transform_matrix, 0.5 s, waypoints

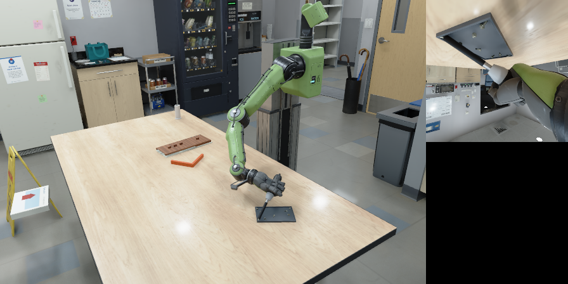R 449 -561 115, 88 -9 46, 42 59 -69, 0, tips 35 64 102, 20 38 68, 6 37 67, -9 34 62. Base. Camera 1184 -1372 778, -76 52 -40, 58 82 -4
matrix: 0.211 0.421 0.882 0.449 -0.803 0.590 -0.090 -0.561 -0.558 -0.689 0.462 0.115; gripper: 0.000; thumb: 0.035 0.064 0.102; index: 0.020 0.038 0.068; middle: 0.006 0.037 0.067; ring: -0.009 0.034 0.062
base: 0.000 0.000 0.000

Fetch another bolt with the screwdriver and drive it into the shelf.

matrix: 0.222 0.398 0.890 0.448 -0.809 0.584 -0.060 -0.557 -0.544 -0.707 0.452 0.117; thumb: 0.034 0.065 0.102; index: 0.021 0.045 0.058; middle: 0.005 0.046 0.057; ring: -0.010 0.044 0.054
